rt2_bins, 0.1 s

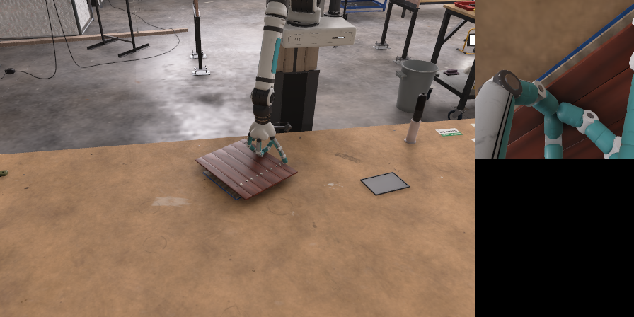R 506 -260 36, -1 3 -100, 45 -89 -3, 3, tips 0 -9 131, 102 -33 138, 7 7 132, -7 7 132, -103 -33 138. Base. Camera 1742 -530 864, -82 11 -56, 14 99 0

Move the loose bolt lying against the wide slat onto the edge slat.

0 128 128 128 128 128 128 254 128 128 129 128 128 128 128 128 128 128 128 128 130 128 129 128 128 128
